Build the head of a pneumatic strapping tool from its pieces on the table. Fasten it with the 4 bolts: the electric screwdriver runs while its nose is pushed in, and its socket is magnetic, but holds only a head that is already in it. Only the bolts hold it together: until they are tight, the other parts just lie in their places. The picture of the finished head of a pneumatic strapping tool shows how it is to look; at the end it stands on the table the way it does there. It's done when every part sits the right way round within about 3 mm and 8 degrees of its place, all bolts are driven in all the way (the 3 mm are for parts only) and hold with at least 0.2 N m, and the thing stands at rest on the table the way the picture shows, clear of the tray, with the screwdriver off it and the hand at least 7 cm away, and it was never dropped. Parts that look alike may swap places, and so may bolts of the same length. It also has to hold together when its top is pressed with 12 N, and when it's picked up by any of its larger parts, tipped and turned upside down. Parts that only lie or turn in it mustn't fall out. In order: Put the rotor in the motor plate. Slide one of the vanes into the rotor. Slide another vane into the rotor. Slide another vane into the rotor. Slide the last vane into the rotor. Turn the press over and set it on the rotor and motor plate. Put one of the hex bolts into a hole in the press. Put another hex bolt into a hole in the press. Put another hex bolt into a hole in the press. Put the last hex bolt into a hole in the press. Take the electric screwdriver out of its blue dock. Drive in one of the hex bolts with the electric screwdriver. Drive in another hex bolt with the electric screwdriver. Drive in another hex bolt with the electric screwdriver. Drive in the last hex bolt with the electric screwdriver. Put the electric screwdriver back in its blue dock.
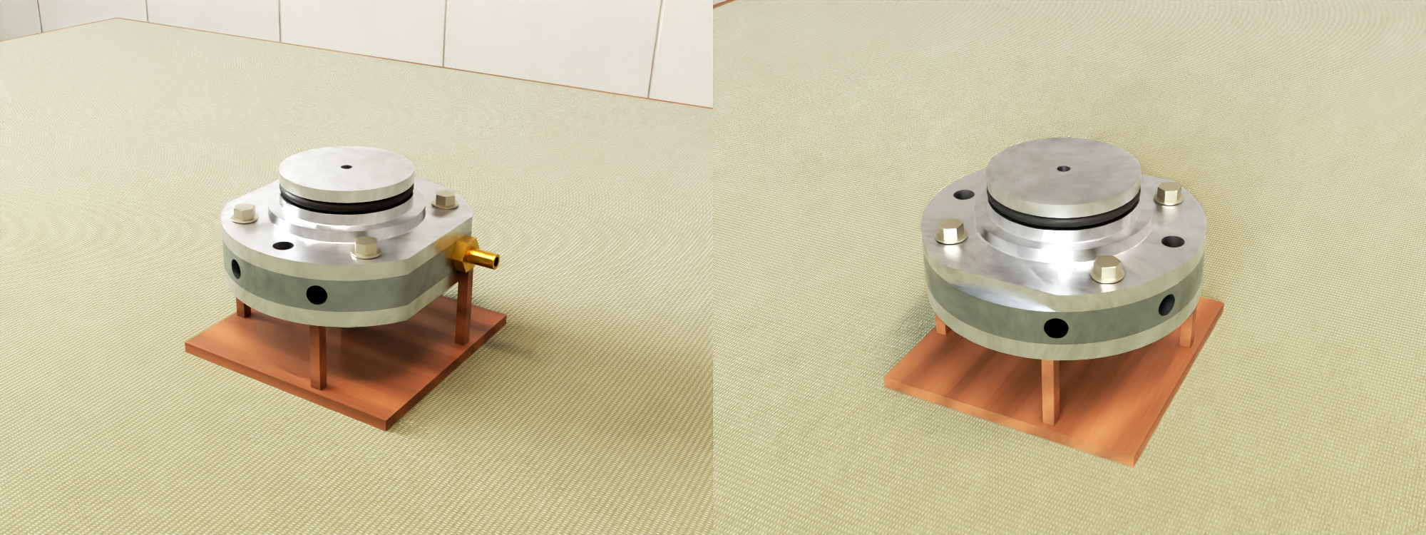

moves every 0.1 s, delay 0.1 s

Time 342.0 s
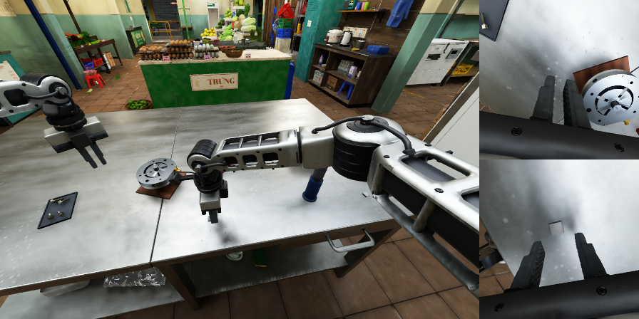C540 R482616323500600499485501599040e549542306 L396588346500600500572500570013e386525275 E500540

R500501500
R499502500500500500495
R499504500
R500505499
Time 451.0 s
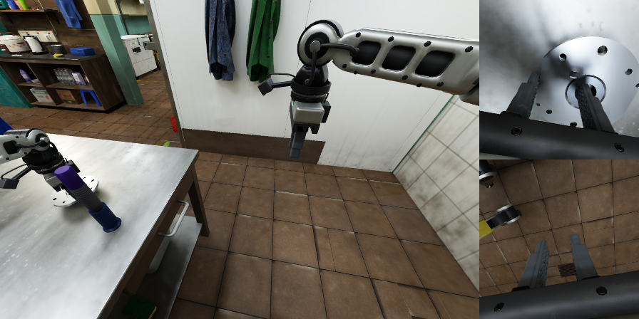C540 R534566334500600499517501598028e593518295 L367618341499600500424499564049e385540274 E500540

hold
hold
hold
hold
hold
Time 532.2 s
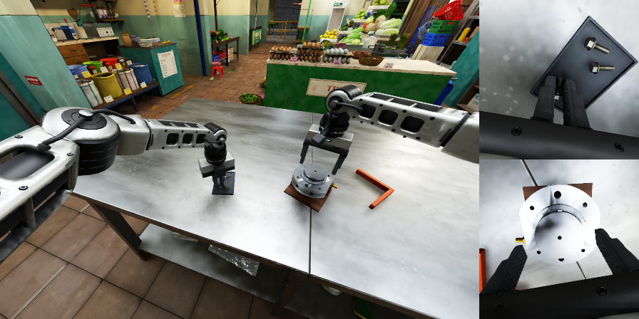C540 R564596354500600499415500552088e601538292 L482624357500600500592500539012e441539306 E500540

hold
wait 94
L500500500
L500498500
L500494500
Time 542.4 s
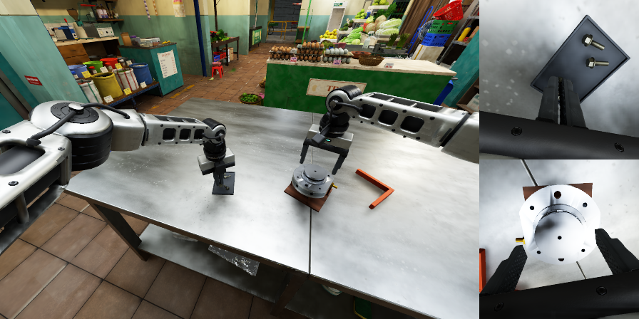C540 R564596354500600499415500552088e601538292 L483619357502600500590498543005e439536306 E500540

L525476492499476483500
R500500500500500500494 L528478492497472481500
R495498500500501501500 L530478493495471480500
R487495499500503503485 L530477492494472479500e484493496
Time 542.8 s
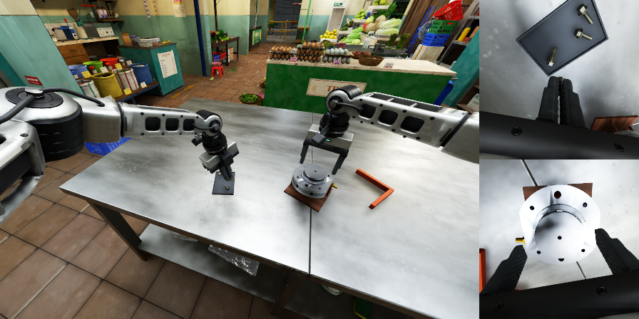C540 R564596354500600499415500552082e601538292 L493609354525597504567480571005e431531305 E500540

R474491498499505507500 L529476491492473478500
R463487496497507511481 L527476491489473478500
R453483495496508513500 L526480492487475478500
R448481496496510515484 L526485494486476478500
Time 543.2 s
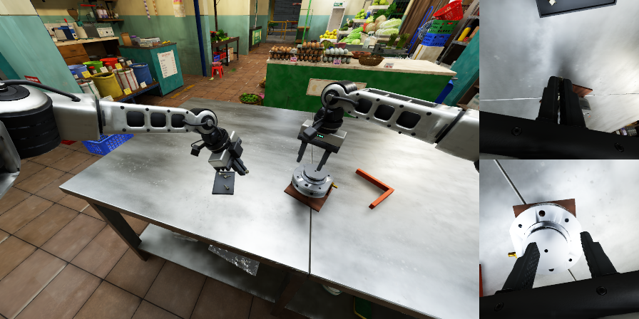C540 R553592353490599497419493558048e599538294 L506598350551585509525476594005e424529303 E500540

R446482496495510516500 L522492497486479480500
R449484496495510516494 L517497499487483483500
R458491497495509515500e491504505 L511501500490488487500
R469498498495508513500 L507502500494493492500
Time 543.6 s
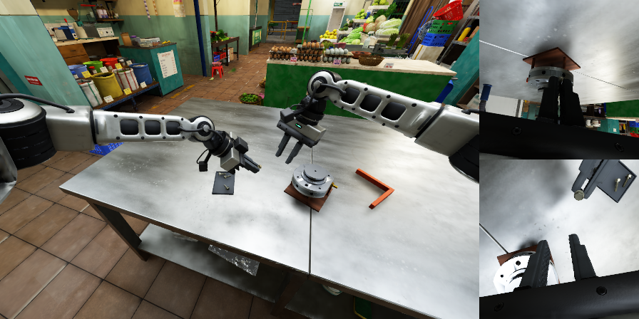C540 R531585351467594494431481570026e593539297 L515594349571569512489494599005e420534302 E500540

R482503499496506509500 L503502500497497496500
R492505499498503505500
R498504499499501503500
hold
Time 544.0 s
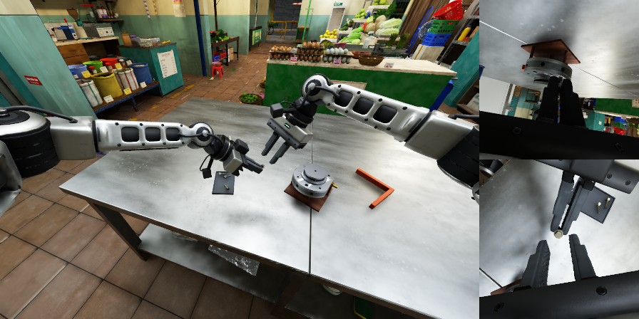C540 R522585350454589492441477577026e591542298 L517594349576564513482501598005e420538301 E500540

R500500500
hold
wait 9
R500501500500500500503
R499503500499501500500
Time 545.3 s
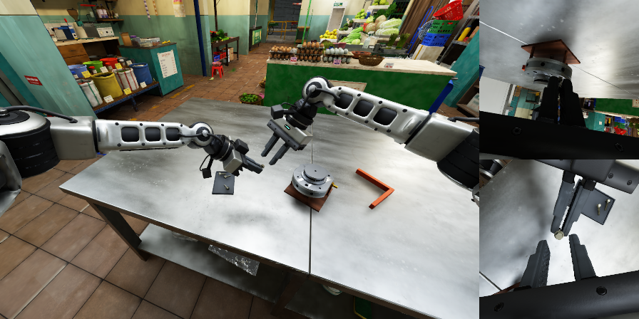C540 R522585350453588491441476577026e592542297 L517595349576564513482501598005e420538301 E500540

R497506499499502500493
R495509499499502499500
R495511499498502499491
R495511499
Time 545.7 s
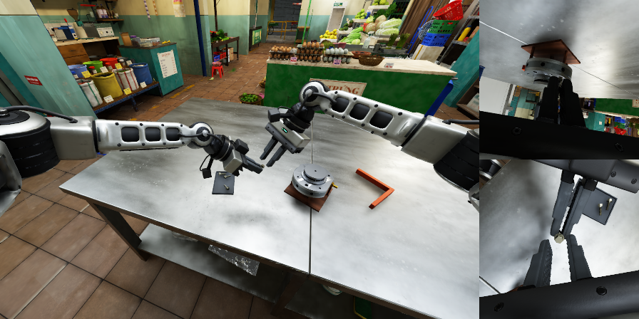C540 R520588349453588491443478579019e591543298 L517595349576564513482501598005e420538301 E500540

R496508499
R497504499
R498502500
hold
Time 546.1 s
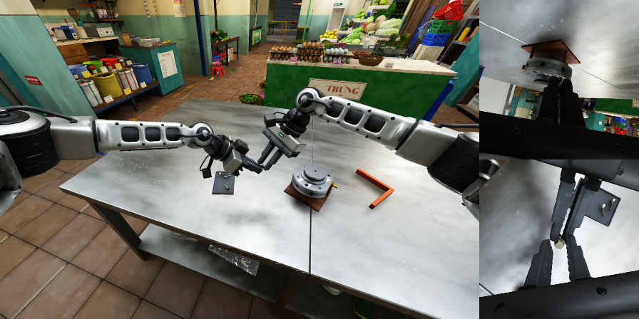C540 R519591349453588491444479580019e590545298 L517595349576564513482501598005e420538301 E500540

hold
R501500500500500500481
hold
hold
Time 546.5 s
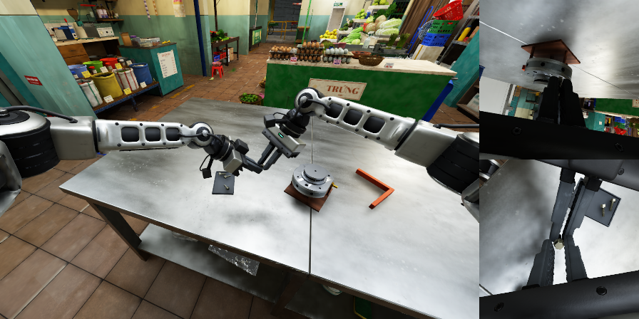C540 R519591349453588491444479580009e590545298 L517595349576564513482501598005e420538301 E500540

hold
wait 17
L500500500500500500519
hold
hold
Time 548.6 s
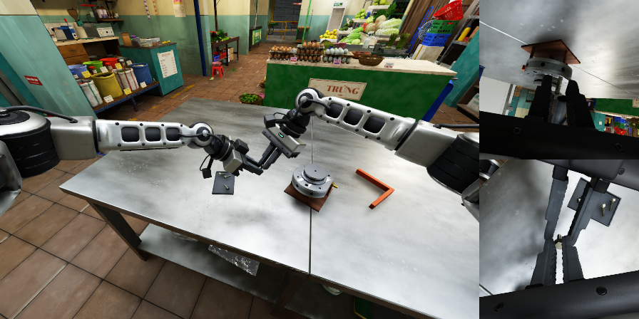C540 R519591349453588491444479580009e590545298 L517595349576564513482501598024e420538301 E500540

hold
R500499500 L499499500
R501497500 L497498499
R505494501499501500500 L493497499501501501500
R511490501499502498500 L488498500503503504504
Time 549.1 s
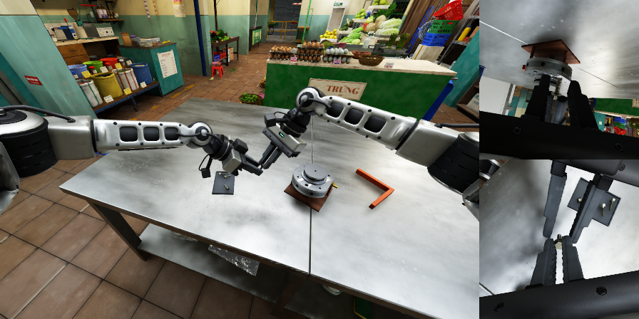C540 R519591349453588491444479580009e590545298 L516594349576564513483501598024e419537301 E500540

R520487502499504496500 L483501502505506508500
R530486502498507493500 L479507503508510512500
R539486503498509491500 L477513505510514516505
R546488504497511489500 L477518507512518520500
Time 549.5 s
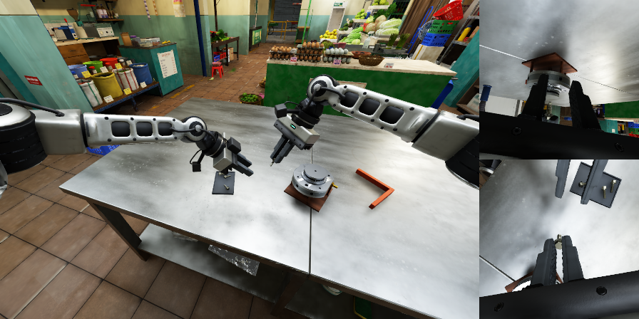C540 R529585350459591492449485585009e593541297 L508596350567573511495490599033e417534301 E500540

R550492504497512488500 L477520508512521521504e516491506
R552497505498513488500 L476522508510522522500
R551503506499513488500 L476521509509522521504
R549509506499513488500 L478521508507523521500
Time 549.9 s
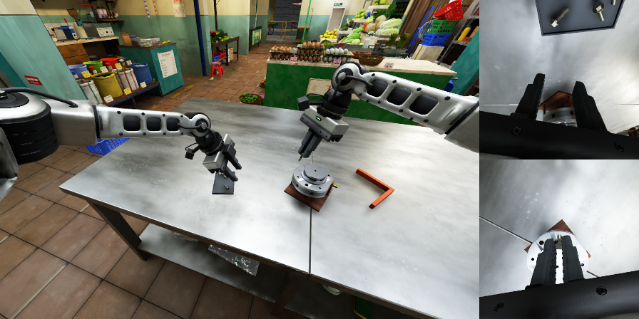C540 R551582352475597495464495593009e600536293 L498604353545589507531477593041e423531303 E500540

R546516504499513488500 L480522507505524521503
R542522503500513488500 L483520505503525520500
R536525502501512489500 L486517503502524519500
R527523501501511490500 L490514502501521517500
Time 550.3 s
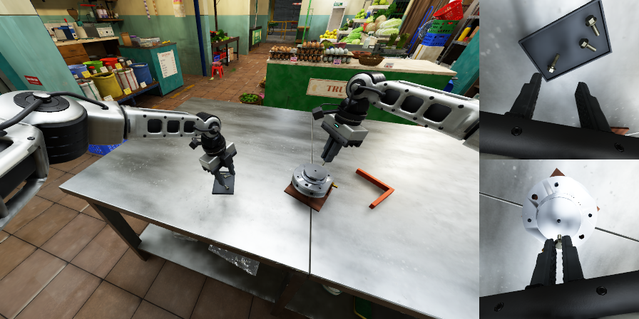C540 R570590354491600498482501598009e604536290 L490613356518598502567487573044e432533305 E500540

R518518501501508493500 L494510501500516513500
R509512501501505495500 L498506500500511508500
R503507501501503497500 L499503500500506504500
L499501500500502502500
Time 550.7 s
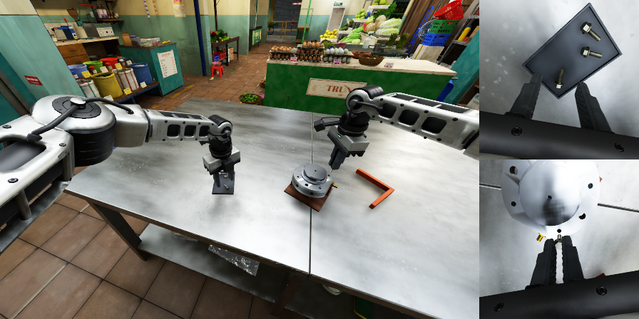C540 R577597354501600500493500600009e605538288 L488617356501600500583499556044e441535306 E500540

hold
L501500500
hold
hold
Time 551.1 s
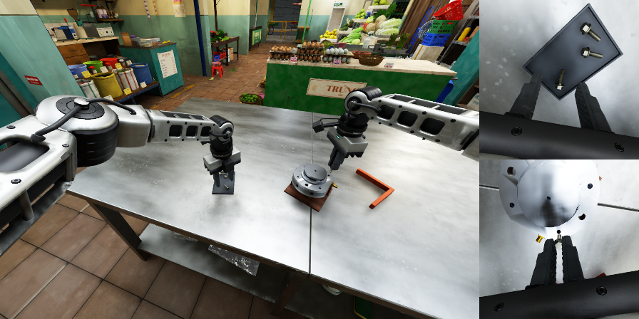C540 R577597354501600500494500600009e605538289 L488617356500600500583500556044e442535306 E500540

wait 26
R500501499
R500503499
R500504499
R500505500
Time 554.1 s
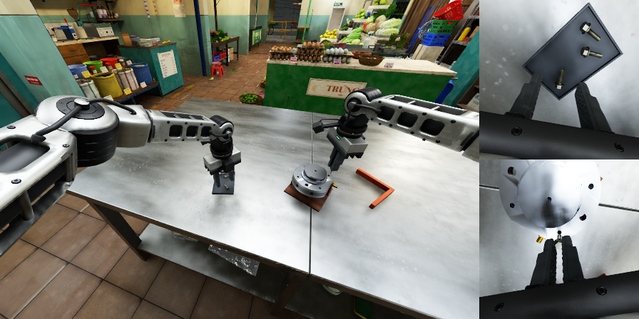C540 R577598354501600500494500600009e605538288 L488617356500600500583500556044e442535306 E500540

R500505500
R500505500
Re499497501
R500502500
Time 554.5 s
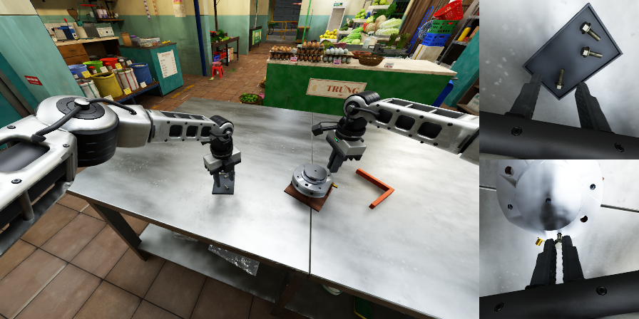C540 R577600354501600500494500600009e605539288 L488617356500600500583500556044e442535306 E500540

hold
R500502500
R500501500
R500501500
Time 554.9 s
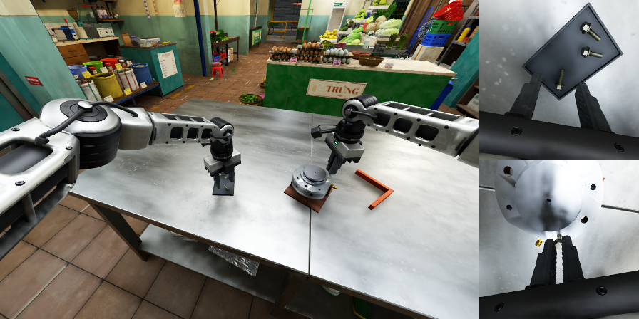C540 R577602354501600500494500600009e605540288 L488619356500600500583500556044e443536306 E500540

R500502500
R500503500
R500504500
R500505500
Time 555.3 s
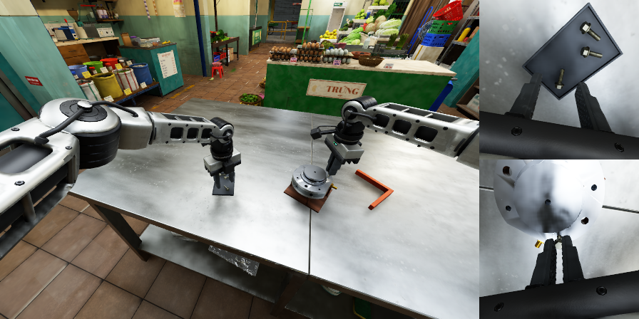C540 R577603354501600500494500600009e605540288 L488619356500600500583500556044e443536306 E500540

R500506500
R500506500
R500504500
R500503500
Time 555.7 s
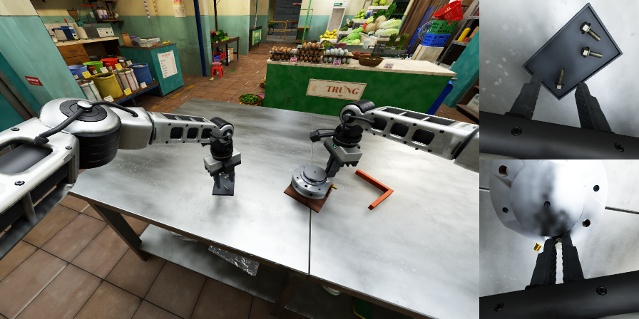C540 R577605354501600500494500600009e605541289 L488619356500600500583500556044e443536306 E500540

hold
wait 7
R500501500499500500514
R500501500499500500510
hold
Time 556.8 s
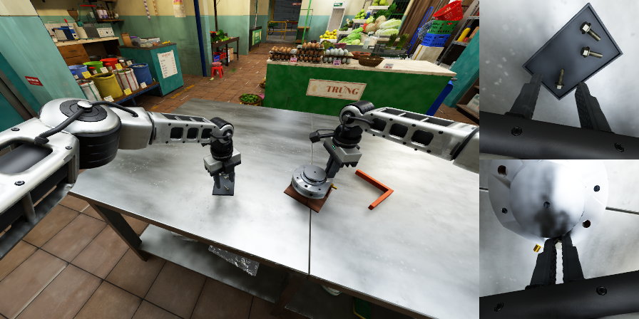C540 R577606354501600500494500600017e605541289 L488619356500600500583500556044e443536306 E500540

hold
R500498500
R500494500
R500490500
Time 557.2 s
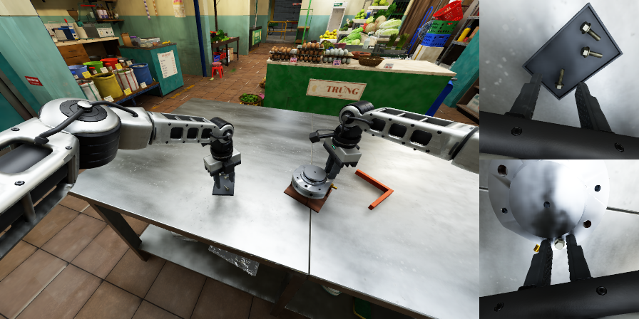C540 R577606354501600499494501600019e604541289 L488619356500600500583500556044e443536306 E500540

R499486500
R500485499
R500488500
R501493500
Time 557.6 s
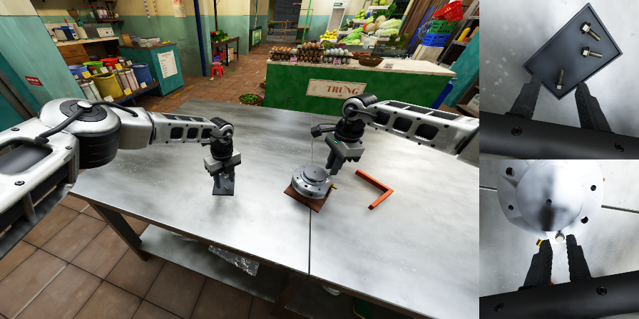C540 R577600354501600499494501600019e605539289 L488619356500600500583500556044e443536306 E500540

R500496500
hold
R500500500
hold
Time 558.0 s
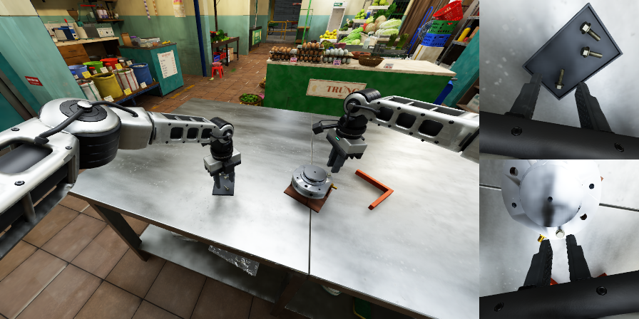C540 R577598354501600499494501600019e605538289 L488619356500600500583500556044e443536306 E500540

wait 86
L500500500500500500493
L500501500
L500503501500500500487
L500505501
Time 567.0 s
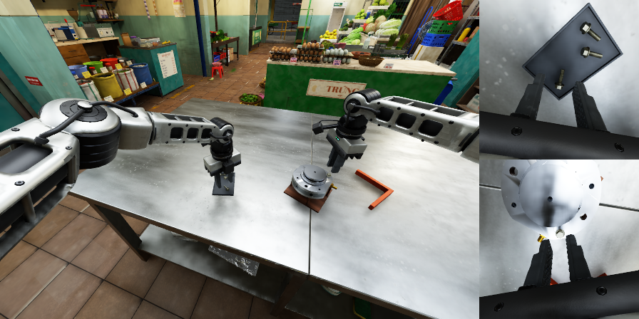C540 R577598354501600499494501600019e605538289 L488619356500600500583500556025e443536306 E500540

L501505501500500500489
L501505502
L500505502
L499505501500499500500
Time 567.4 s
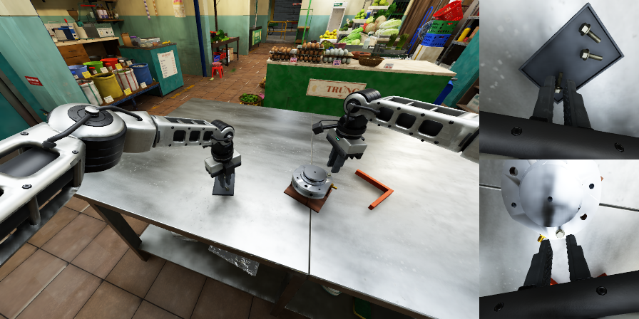C540 R577598354501600499494501600019e605538289 L488621357500600500583500556013e444538306 E500540

L500505500
L500505500
L500505501500500500503
L500505501
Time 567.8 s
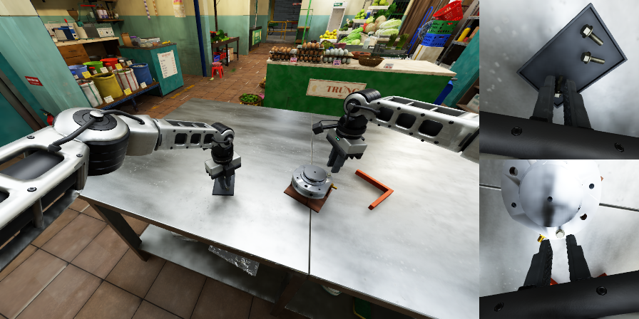C540 R577598354501600499494501600019e605538289 L488623357500600500583500556013e445540306 E500540

L500505500
L500504500500500500495
L500503500
hold
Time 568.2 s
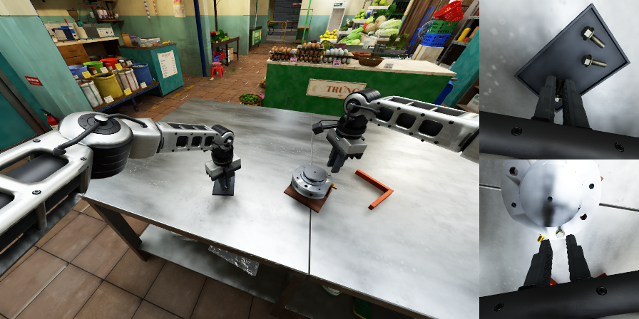C540 R577598354501600499494501600019e605538289 L488625357500600500582500557011e445541306 E500540

hold
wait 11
L500500500500500500489
hold
hold
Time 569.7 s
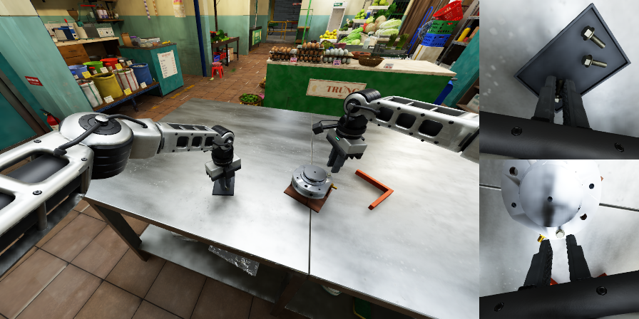C540 R577598354501600499494501600019e605538289 L488625357500600500582500557005e446541306 E500540

hold
hold
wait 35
R495498500500501501500 L500497500
R488496499500502502505 L500494500
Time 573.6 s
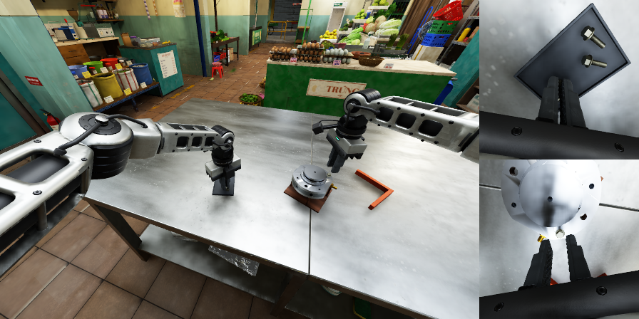C540 R577598354501600499494501600019e605538289 L488625357500600500582500557005e446541306 E500540

R476493498499505505500 L502489499500498498500
R463489497498507509503 L505484498500496496500
R453486497497509511500 L510479497500491493500
R447485496497510512500 L515477495500485489500
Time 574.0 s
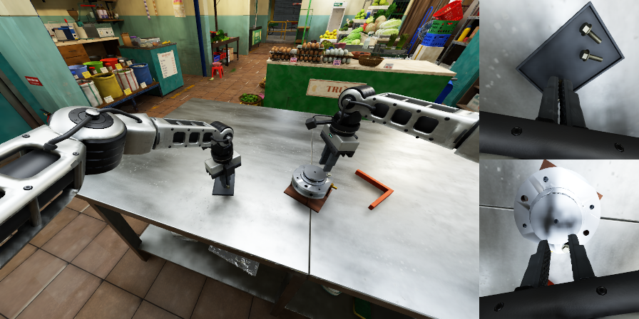C540 R567595353493600498500502600023e603538290 L489621357503600500581497559005e443538306 E500540

R445485495496511513500 L519476493499480484500
R444484495495511513503 L522476492498477481500
R446485496495511513500 L524475491497475480500
R449487497495510513500 L525475491495475479500
